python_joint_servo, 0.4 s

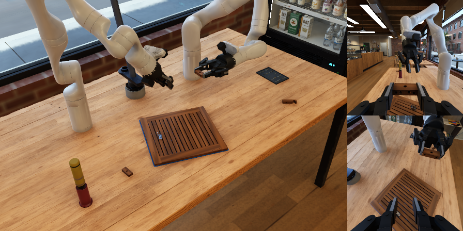R joints -26 19 -48 110 -27 54 -78, 376 -76 1033, -11 59 -80, 97 25 6, 31. L joints -38 54 -39 123 -70 63 161, 411 89 1036, 0 -100 0, -100 0 0, 45. Camera 1337 -752 1770, -64 47 -61, 62 79 -4
right.servo_j([-0.446, 0.339, -0.833, 1.911, -0.479, 0.941, -1.363])
right.gripper.move(0.031)
left.servo_j([-0.670, 0.937, -0.688, 2.143, -1.219, 1.104, 2.803])
left.gripper.move(0.045)

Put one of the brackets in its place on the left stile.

right.servo_j([-0.525, 0.336, -0.821, 1.945, -0.665, 0.969, -1.449])
right.gripper.move(0.034)
left.servo_j([-0.670, 0.940, -0.689, 2.141, -1.218, 1.106, 2.805])
left.gripper.move(0.035)
